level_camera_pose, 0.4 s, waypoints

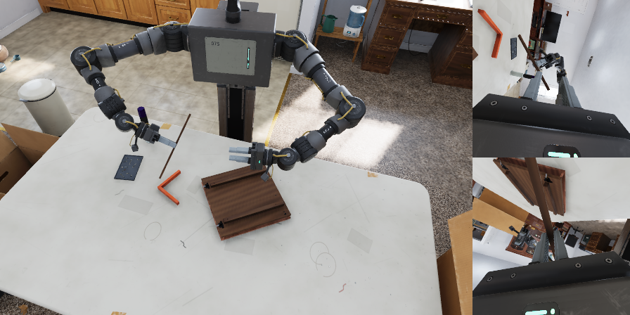R -256 949 875, 87 47 -12, -22 60 77, 12. L -6 886 770, -99 1 13, -1 -100 0, 37. Base. Camera 1166, 1 76 65, 100 -1 0
R436737469587547488478560577012 L498722442401501513499400500037 B500500500

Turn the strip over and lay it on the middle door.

R464729465596523487484590541000
